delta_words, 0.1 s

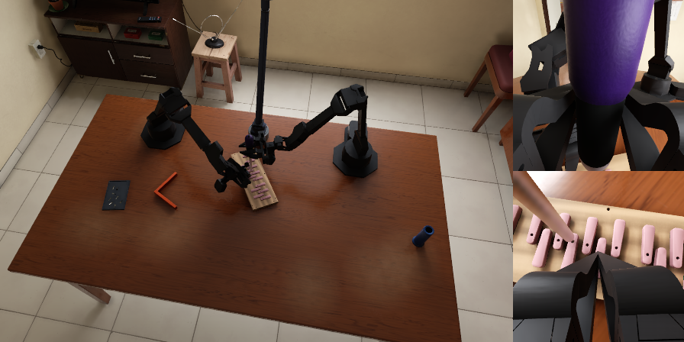R -46 1360 873, 49 81 31, 55 -1 -84, 0. L -71 1210 910, -99 1 -14, -14 1 99, 29. Camera 1395, -1 83 55, 100 1 0

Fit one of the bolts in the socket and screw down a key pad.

R right 0 tipaway 0 L right 0 tipaway 0 close 10
